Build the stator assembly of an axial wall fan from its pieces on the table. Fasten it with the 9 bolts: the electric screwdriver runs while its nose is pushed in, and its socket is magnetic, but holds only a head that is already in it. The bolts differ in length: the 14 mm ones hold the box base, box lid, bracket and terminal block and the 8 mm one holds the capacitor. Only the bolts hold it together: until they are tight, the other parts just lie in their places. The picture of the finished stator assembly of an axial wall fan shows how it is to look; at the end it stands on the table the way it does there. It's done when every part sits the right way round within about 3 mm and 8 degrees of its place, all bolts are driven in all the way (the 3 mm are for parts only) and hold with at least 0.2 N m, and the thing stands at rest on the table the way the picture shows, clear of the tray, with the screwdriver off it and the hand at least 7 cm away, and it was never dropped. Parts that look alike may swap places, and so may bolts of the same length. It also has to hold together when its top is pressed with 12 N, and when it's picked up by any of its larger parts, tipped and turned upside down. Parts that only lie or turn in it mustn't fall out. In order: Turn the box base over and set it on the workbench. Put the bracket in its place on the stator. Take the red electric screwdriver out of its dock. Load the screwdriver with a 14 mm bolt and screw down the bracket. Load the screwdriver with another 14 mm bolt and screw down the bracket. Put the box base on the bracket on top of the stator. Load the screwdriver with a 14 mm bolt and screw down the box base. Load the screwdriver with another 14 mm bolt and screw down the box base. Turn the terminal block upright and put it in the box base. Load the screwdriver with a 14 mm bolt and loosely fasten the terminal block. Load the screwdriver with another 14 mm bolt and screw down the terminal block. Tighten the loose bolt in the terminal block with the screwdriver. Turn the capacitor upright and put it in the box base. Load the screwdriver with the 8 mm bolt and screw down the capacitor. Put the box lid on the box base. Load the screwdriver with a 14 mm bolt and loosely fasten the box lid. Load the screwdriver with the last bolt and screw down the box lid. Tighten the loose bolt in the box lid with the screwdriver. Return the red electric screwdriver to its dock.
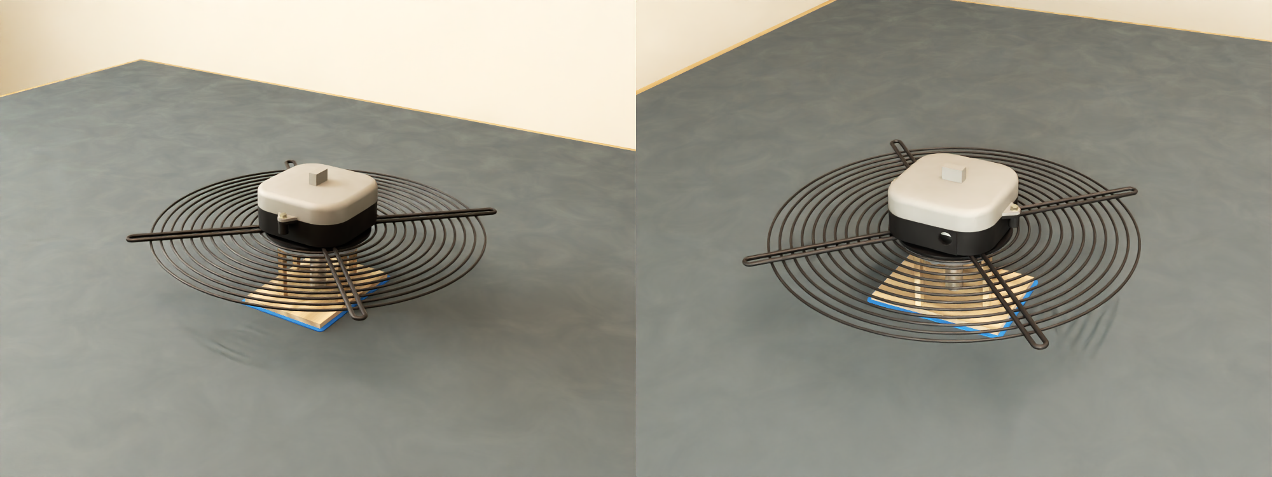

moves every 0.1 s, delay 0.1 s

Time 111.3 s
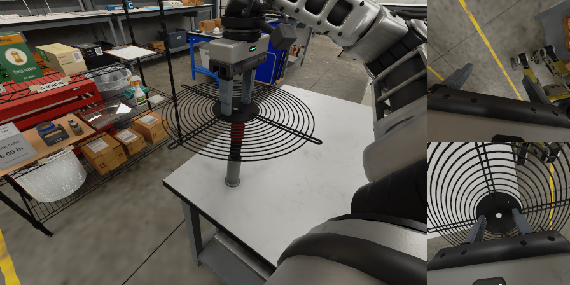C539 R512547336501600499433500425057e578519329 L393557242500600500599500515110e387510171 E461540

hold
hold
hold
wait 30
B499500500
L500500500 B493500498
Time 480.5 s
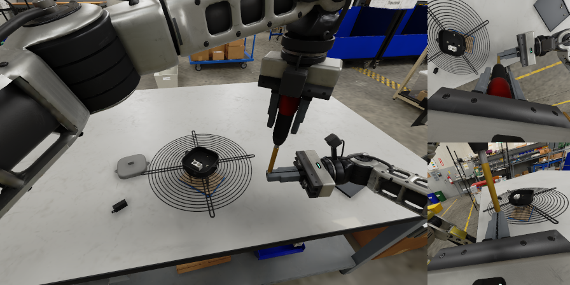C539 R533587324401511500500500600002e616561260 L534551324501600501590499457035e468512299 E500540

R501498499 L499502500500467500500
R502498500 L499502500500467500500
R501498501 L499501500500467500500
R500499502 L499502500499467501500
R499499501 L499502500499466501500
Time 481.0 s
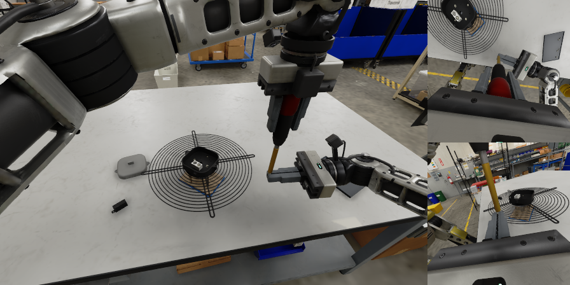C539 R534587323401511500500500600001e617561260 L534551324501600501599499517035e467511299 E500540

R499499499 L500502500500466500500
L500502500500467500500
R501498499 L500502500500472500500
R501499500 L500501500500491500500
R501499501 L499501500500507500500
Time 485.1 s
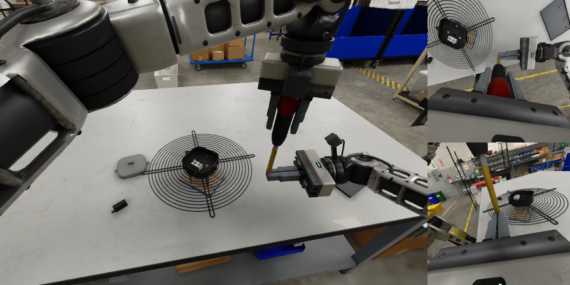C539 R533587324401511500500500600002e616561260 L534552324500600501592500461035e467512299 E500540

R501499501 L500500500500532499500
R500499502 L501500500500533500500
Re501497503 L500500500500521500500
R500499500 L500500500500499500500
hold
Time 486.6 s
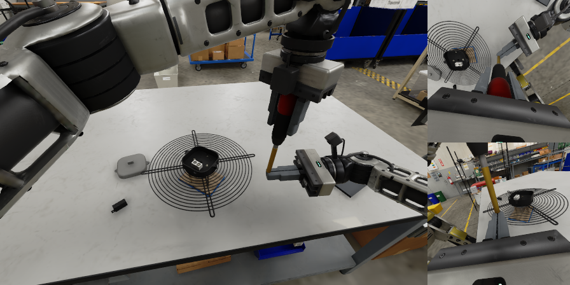C539 R533586324401511500500500600001e617560261 L534551324500600501563500422035e468512299 E500540

hold
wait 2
R500500500
R500501500
hold
R500501499
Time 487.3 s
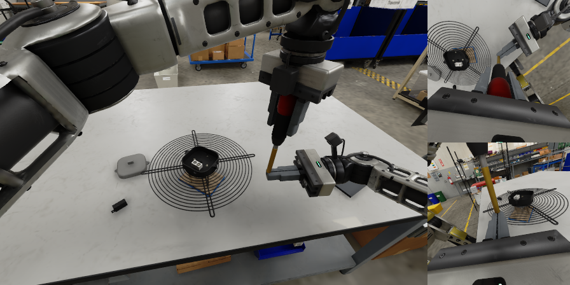C539 R533586324401510500500500600001e617560261 L534551324501600501563500422035e467512299 E500540

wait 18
R500500500
hold
hold
hold
hold
hold
hold
hold
hold
hold
hold
hold
hold
hold
R500500500500500500514
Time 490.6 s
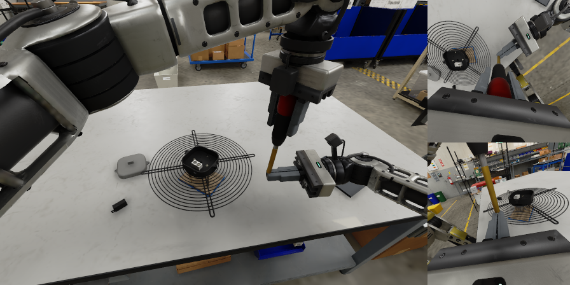C539 R533587324401510500500500600001e617560261 L534552324501600500563500422035e467512299 E500540

R500500500500500500513
hold
hold
R505499500 L494497503
R516498500 L481492508
R525498499497501495500 L468490514
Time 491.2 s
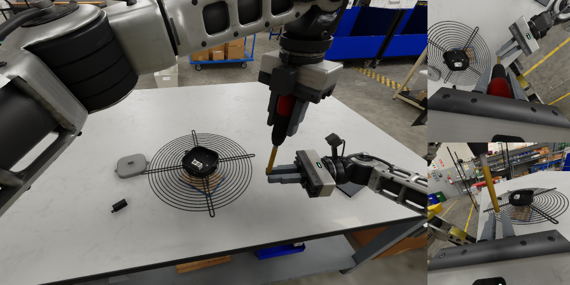C539 R534586324401510500500500600014e617560260 L533551324501600501563500422035e466512299 E500540

R528497494490502486500 L460494518
R528495489484504478500 L456498519
R527494486480507472500 L455499520e464497503
R525494484479509468500 L456500520
R525494484479512466500 L457501519
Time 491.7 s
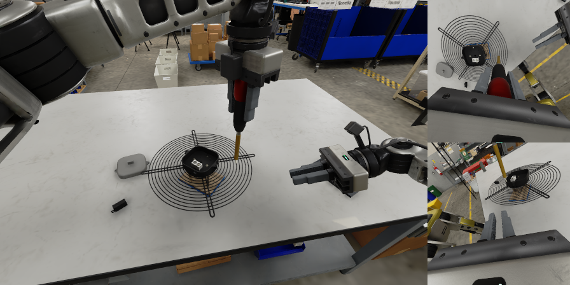C539 R548584320408540501509520598014e625546254 L512549333501600501563500422035e449511302 E500540

R526494485480516466500 L458505518
R527492485482518466500 L460509517
R528490485485520466500 L466511514
R528489485488522466500 L475509510
R527490485491522468500 L485505506
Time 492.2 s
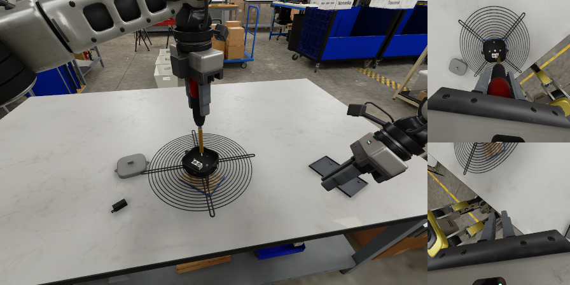C539 R563580311450587500554531578014e628535249 L491553343501600500563499422035e433514302 E500540

R525491486493520471500
R521493488495517476500
R514495492498511483500
R507498495499506491500
R503499498499503496500
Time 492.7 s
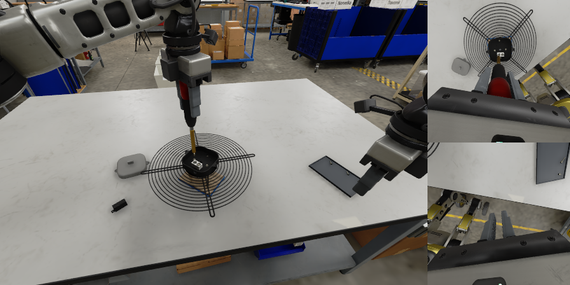C539 R575576305497600500585503552014e626532254 L487554345501600501563500422035e430515302 E500540

hold
hold
hold
hold
hold
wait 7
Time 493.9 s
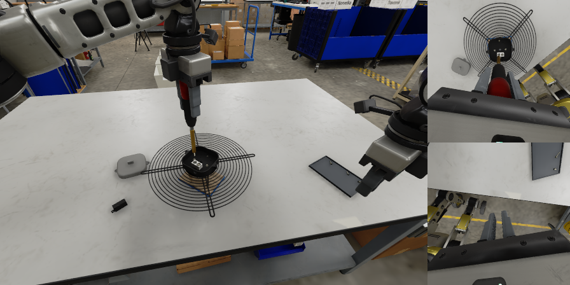C539 R576575304500600499587500550014e626532255 L487554345501600501563500422035e430515302 E500540

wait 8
L500500500
L499505499
L499511498
L499514498
L499514499
L499508499
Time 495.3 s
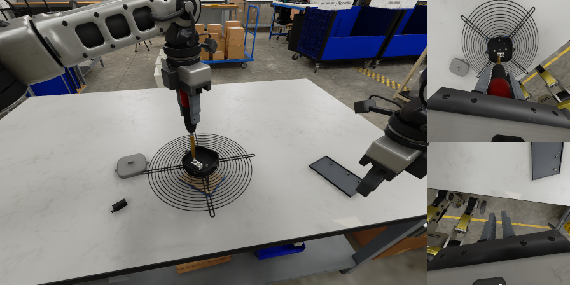C539 R576575304500600499587500550014e626532255 L486559344501600501563500422035e429517302 E500540

L500502500
L500499500
hold
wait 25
L501499500
L502500500
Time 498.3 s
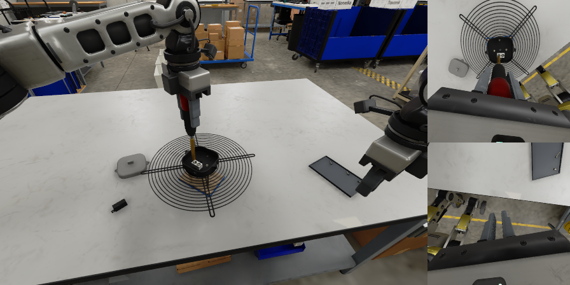C539 R576575304500600499587500550014e626532255 L486561344501600501563500422035e428518302 E500540

L501501499
L500502500
hold
L500501500
L501501500
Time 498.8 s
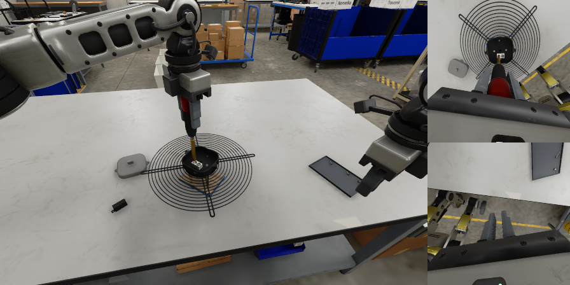C539 R576575304500600499587500550014e626532255 L487562344501600500563500422035e428519302 E500540

L501501500
hold
hold
hold
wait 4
L500499499
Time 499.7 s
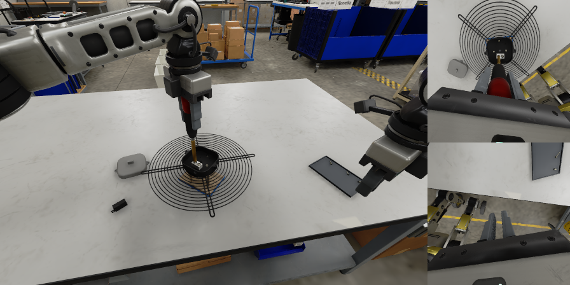C539 R576575304500600499587500550014e626532255 L487562344501600501563500422035e428519302 E500540

L500498498
hold
L499499499
hold
hold
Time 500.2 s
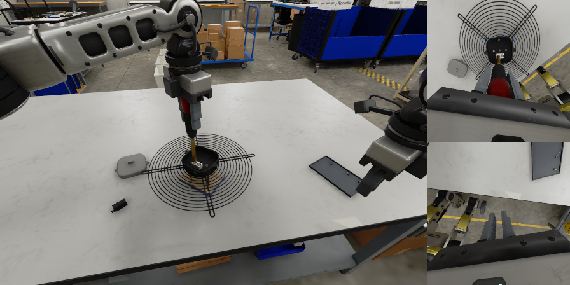C539 R576575304500600499587500550014e626532255 L487562343501600501563500422035e428519302 E500540

hold
hold
hold
hold
hold
L500500500
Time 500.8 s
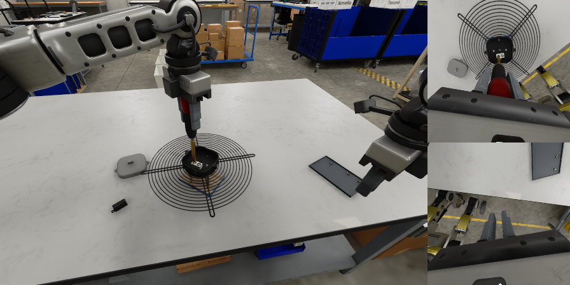C539 R576575304500600499587500550014e626532255 L487562343501600501563500422035e428519302 E500540

L500502499
L500503500
hold
L500501500
L500501500
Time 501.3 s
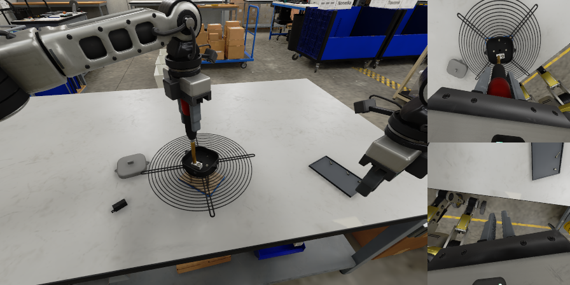C539 R576575304500600499587500550014e626532255 L487563343501600501563500422035e428520302 E500540

hold
hold
hold
hold
hold
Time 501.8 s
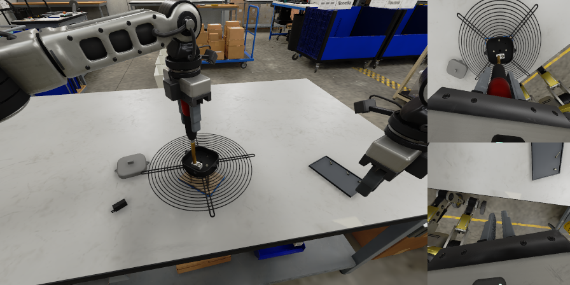C539 R576575304500600499587500550014e626532255 L486564344501600501563500422035e428520302 E500540

hold
L500500499
L500502499
L500504500
hold
L500504500
L500504500
hold
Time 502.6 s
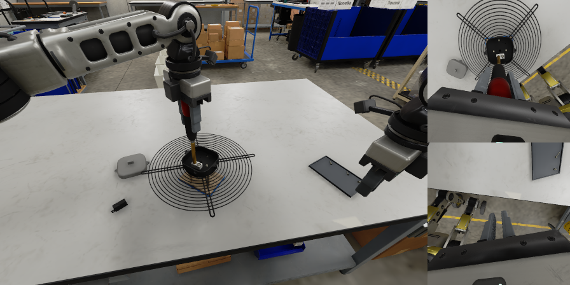C539 R576575304500600499587500550014e626533255 L487564344501600501563500422035e427520302 E500540

L500504500
hold
hold
hold
L500504501
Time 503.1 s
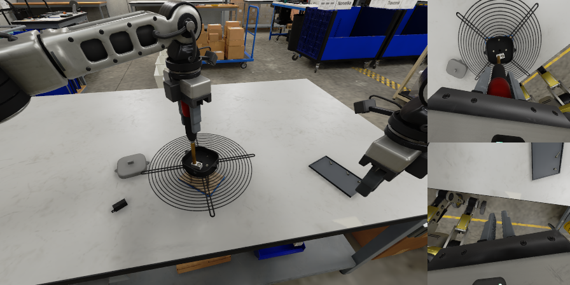C539 R576575304500600499587500550014e626533255 L486564343501600500563500422035e428520302 E500540

hold
hold
hold
L500504500
hold
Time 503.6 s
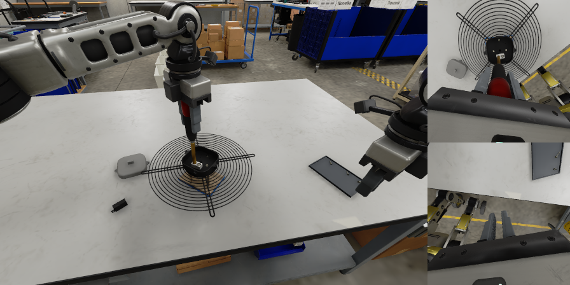C539 R576575305500600499587500550014e626533255 L486564344501600500563500422035e428520302 E500540

hold
hold
hold
hold
L500500501
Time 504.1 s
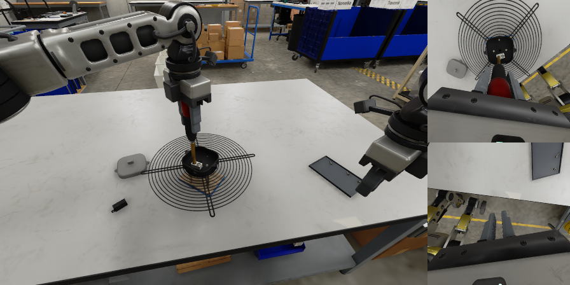C539 R576575305500600499587500550014e626533255 L486565343501600501563500422035e428520302 E500540

L500498501
L501499500
hold
hold
hold
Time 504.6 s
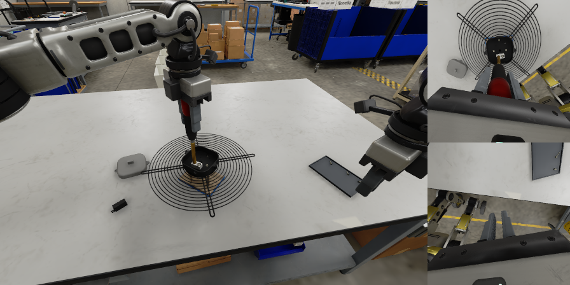C539 R576575304500600499587500550014e626532255 L487564343501600501563500422035e428520302 E500540

hold
hold
L500499500
L500498500
L500497500
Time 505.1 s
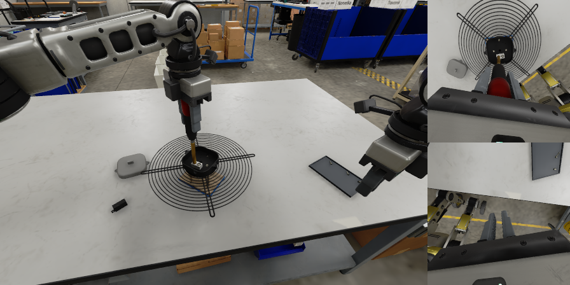C539 R576575304500600499587500550014e626532255 L487564343501600501563500422035e428520302 E500540

hold
hold
hold
hold
hold
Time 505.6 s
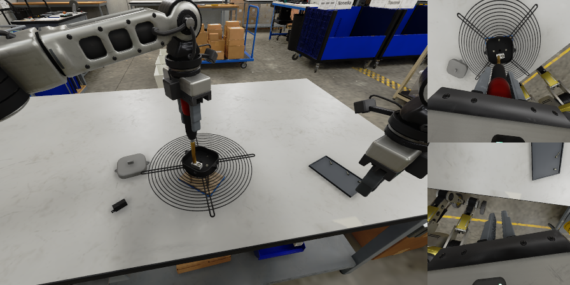C539 R576575304500600499587500550014e626532255 L487563343501600500563500422035e428520302 E500540

hold
L501496499
L501495499
L501496500
hold
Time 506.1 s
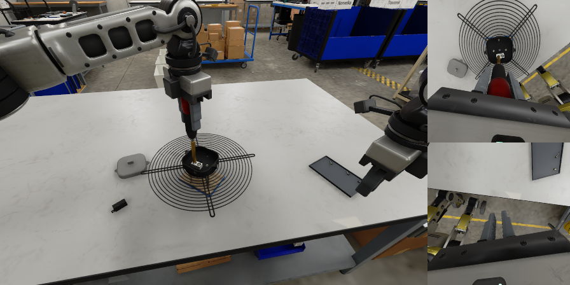C539 R576575304500600499587500550014e626532255 L487562343501600501563500422035e428519302 E500540

hold
hold
L500500500
hold
hold
